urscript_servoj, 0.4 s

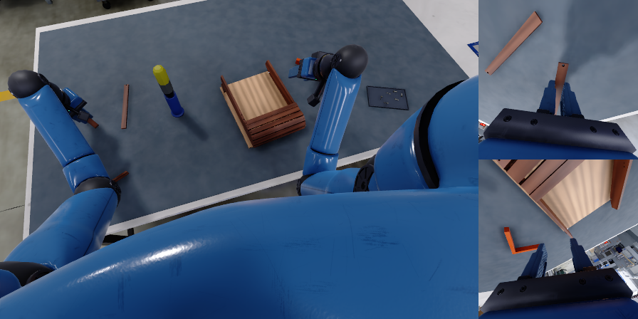R joints 26 9 126 21 -101 3, 527 -350 145, 62 8 -78, 22 94 27, 46. L joints 17 31 83 3 -100 19, 634 378 55, 25 2 -97, -56 82 -12, 15. Torso joints 565. Base. Camera 84 -16 705, 35 -10 -93, -28 -96 0
servoj([0.4620, 0.1655, 2.2062, 0.3645, -1.7693, 0.0447]) # right
rq_move(129) # right
servoj([0.3045, 0.5426, 1.4431, 0.0535, -1.7466, 0.3266]) # left
rq_move(213) # left
set_torso([0.565])
set_base([0.000, 0.000, 0.0000])

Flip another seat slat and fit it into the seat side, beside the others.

servoj([0.4534, 0.1619, 2.1278, 0.7647, -1.8003, 0.1501]) # right
servoj([0.2986, 0.2249, 1.9563, 0.2436, -1.5927, 0.2936]) # left
rq_move(233) # left
set_base([0.000, 0.000, 0.0001])
